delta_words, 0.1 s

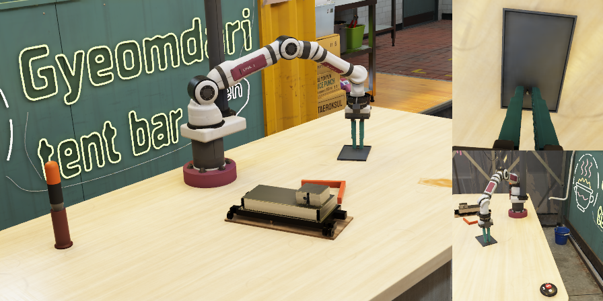R 403 728 2183, 0 100 0, -95 0 32, 12. Camera 748, -2 31 95, 100 7 0

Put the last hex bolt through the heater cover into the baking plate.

R down 3
